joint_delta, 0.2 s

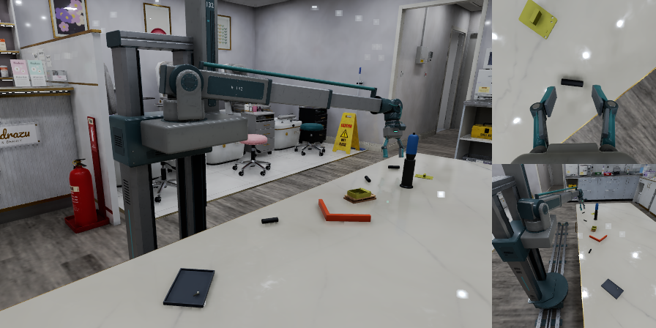R joints -71 83 268 270 -17 -90 112, 429 892 62, 23 -19 -95, -64 -76 0, 62. Torso joints 671. Base. Camera 1033 -630 425, -70 66 -27, 69 73 0

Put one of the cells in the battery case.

R497488503503497508508500
